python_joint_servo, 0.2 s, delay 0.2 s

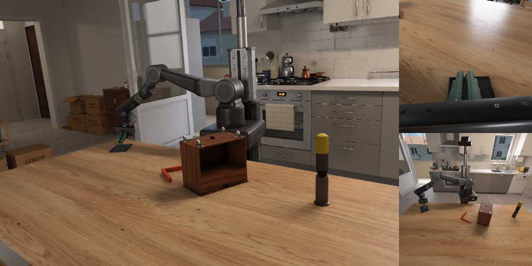R joints 92 84 34 57 96 49, 183 -625 54, 85 30 -43, 38 -92 11, 6. Torso joints 495. Base. Camera 1608 633 503, -86 -45 -23, -45 89 -7
arm.servo_j([1.613, 1.459, 0.596, 0.998, 1.673, 0.850])
arm.gripper.move(0.006)
torso.move(0.495)
base.move(0.000, 0.000, 0.000)

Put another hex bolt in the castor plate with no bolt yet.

arm.servo_j([1.560, 1.351, 0.709, 0.915, 1.689, 0.588])
arm.gripper.move(0.000)
